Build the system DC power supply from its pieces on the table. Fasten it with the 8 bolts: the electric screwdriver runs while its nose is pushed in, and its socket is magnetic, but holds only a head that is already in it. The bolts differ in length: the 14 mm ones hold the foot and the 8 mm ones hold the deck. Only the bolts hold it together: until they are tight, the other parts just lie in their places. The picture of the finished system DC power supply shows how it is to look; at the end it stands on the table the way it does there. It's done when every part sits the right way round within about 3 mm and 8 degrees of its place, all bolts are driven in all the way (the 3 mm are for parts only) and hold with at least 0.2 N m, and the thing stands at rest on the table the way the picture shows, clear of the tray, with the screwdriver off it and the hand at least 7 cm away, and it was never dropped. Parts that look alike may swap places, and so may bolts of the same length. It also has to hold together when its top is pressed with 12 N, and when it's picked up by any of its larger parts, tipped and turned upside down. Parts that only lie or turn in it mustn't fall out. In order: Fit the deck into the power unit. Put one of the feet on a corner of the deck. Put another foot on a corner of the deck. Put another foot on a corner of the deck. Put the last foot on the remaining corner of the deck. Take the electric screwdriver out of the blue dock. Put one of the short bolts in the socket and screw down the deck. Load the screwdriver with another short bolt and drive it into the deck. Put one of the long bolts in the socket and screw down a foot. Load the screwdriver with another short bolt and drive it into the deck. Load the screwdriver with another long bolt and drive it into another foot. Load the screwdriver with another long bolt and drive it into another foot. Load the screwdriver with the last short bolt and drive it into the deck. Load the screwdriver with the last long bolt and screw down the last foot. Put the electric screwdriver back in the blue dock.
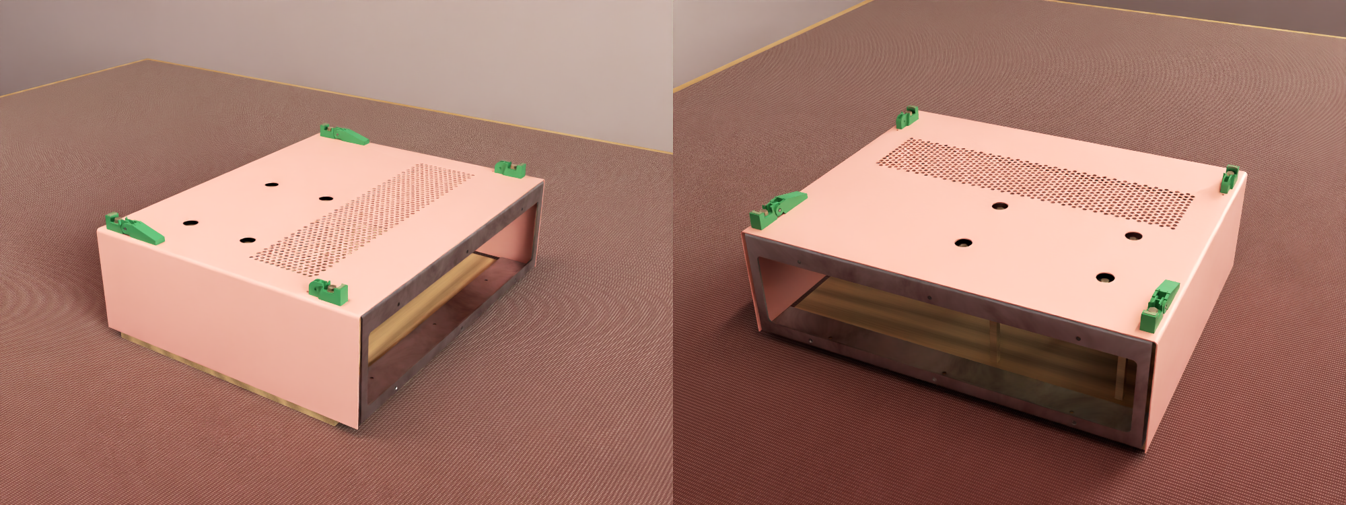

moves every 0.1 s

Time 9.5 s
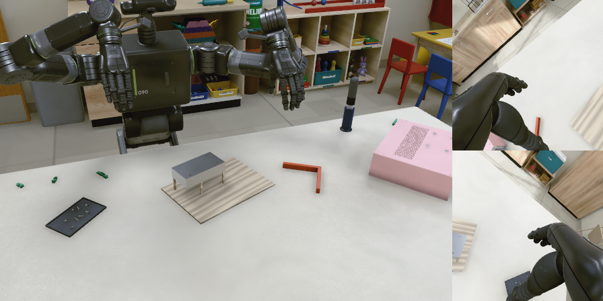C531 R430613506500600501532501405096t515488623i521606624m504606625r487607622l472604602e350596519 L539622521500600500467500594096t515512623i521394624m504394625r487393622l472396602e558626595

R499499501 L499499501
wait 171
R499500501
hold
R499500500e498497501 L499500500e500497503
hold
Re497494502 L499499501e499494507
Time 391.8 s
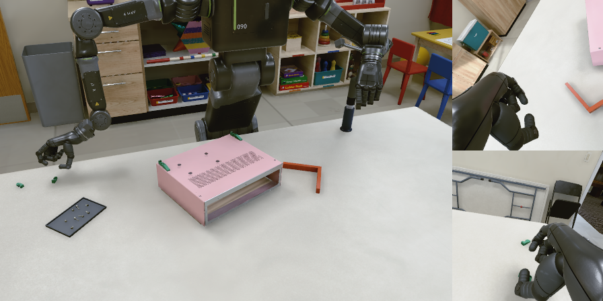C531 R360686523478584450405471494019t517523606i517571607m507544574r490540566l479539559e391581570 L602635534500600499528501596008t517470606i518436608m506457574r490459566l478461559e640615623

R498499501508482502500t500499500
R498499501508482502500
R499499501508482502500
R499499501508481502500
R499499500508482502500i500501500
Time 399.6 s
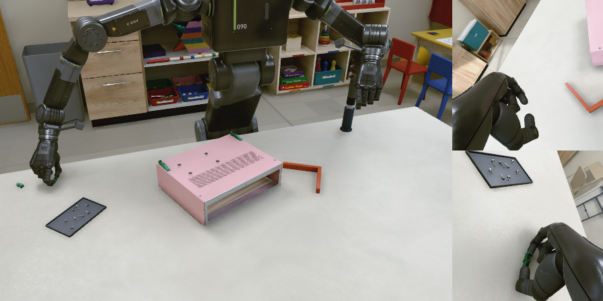C531 R357700526501600501495501400013t518527607i518565608m507545565r490542557l478541552e393588569 L602635534500600499528501596008t517470606i518436608m506457574r490459566l478461559e640615623

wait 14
R501496500
R501490500
R500484500
R500482500
R500486500
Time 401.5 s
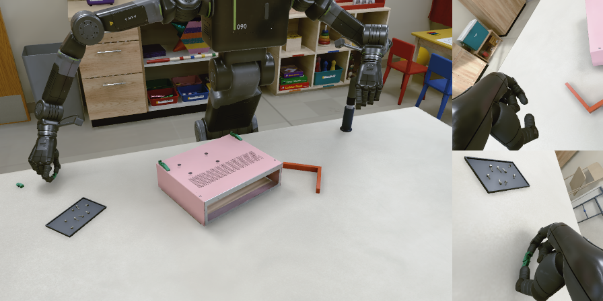C531 R357695526500600501495501400013t518527607i518565608m507545565r490542557l478541552e391583571 L602635534500600499528501596008t517470606i518436608m506457574r490459566l478461559e640615623

hold
hold
R501499500i500495497
hold
hold
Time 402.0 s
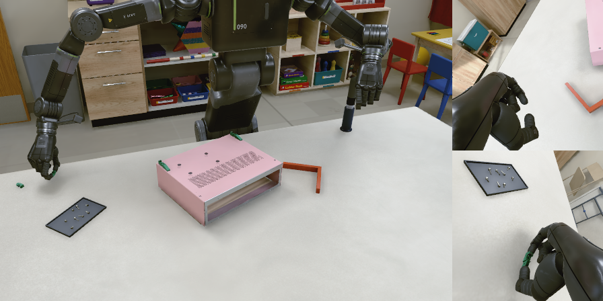C531 R356693526501600501495501400013t518527607i517565608m507545565r490542557l478541552e390582572 L602635534500600499528501596008t517470606i518436608m506457574r490459566l478461559e640615623

Ri501495498
hold
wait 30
R504498499
R514495494500498500500
R527492489500495500500
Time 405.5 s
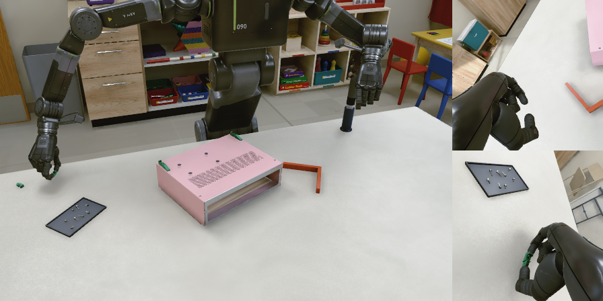C531 R358693525501600501496501400013t518527607i518565608m507545565r490542557l478541552e390580572 L602635534500600499528501596008t517470606i518436608m506457574r490459566l478461559e640615623

R539490484501493501500
R547489482501492501500
R550488479500492500500
R551488478500492500500t499503498
R551487477500492500500
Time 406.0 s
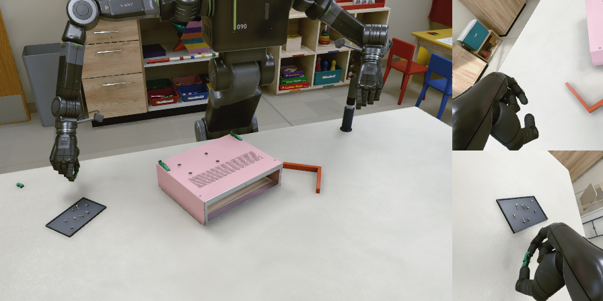C531 R381688516499600501509501400013t518527607i518565608m507545565r490542557l478541552e388574576 L602635534500600499528501596008t517470606i518436608m506457574r490459566l478461559e640615623

R552487477500491500500
R552487479501491500500
R552488480501491500500
R552487480500492500500
R552487480500492500500
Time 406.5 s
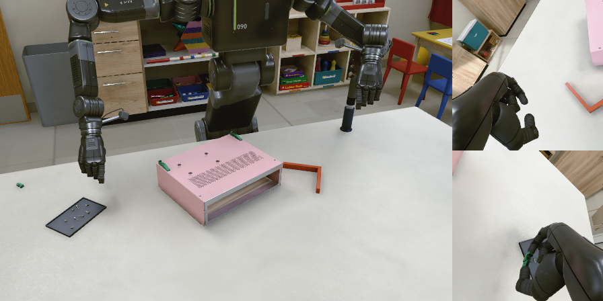C531 R407682505499600502524502403012t517527607i518565608m507545565r490542557l478541552e389574574 L602635534500600499528501596008t517470606i518436608m506457574r490459566l478461559e640615623

R551488480500492500500
R552490480501491500500
R552490479501491500500e510507478
R552489480500491500500
R551487479500492501500
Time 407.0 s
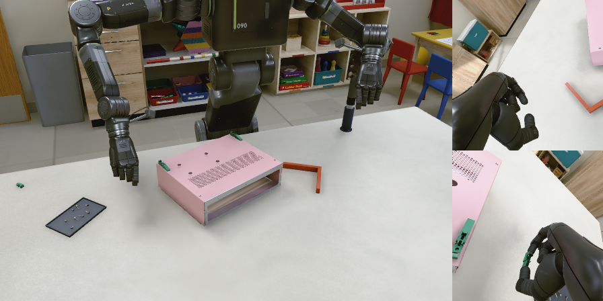C531 R432676494498600502539503408012t517527607i518565608m507545565r490542557l478541552e393578565 L602635533500600499528501596008t517470606i518436608m506457574r490459566l478461559e639614624

R551488480500492501500
R551488480500492500500
R551488480500491500500e520505471
R550487480500491500500
R549486479500492501500
